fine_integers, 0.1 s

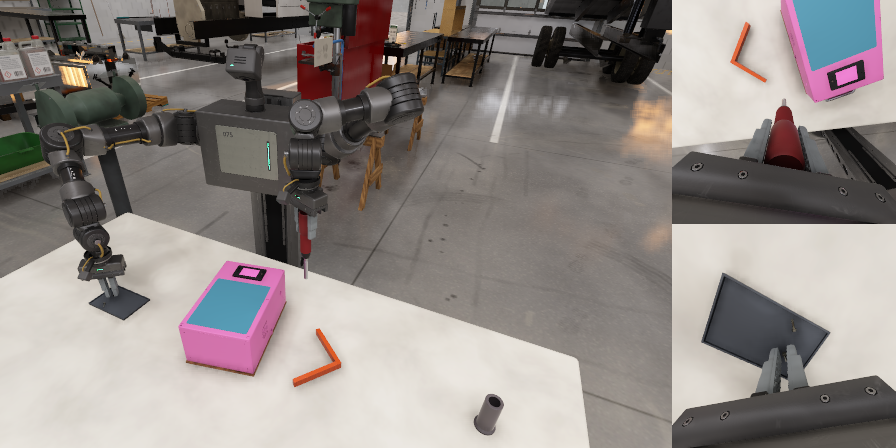R 536 -286 25, 0 0 -100, 53 -85 0, 10. L 439 307 311, -1 0 -100, -50 -86 0, 35. Base. Camera 1212 567 838, -83 -19 -53, -25 97 4
53569,-28650,2545,30222,8573,16,1013,43870,30722,31146,30307,-8206,-182,3465,0,0,0

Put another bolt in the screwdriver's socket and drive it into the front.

53564,-28638,3572,30233,8569,3,1013,43840,30746,31339,30308,-8205,-175,2214,6,0,-4
